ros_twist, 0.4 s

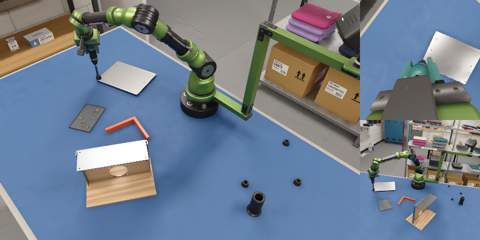R 218 -455 170, -28 -37 -89, -79 61 0, 37. Camera 737 625 913, -49 -49 -72, -72 70 1

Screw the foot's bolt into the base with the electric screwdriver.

twist: {linear: {x: -0.004, y: -0.001, z: 0.000}, angular: {x: 0.00, y: 0.00, z: 0.00}}
gripper: {position: 0.027}
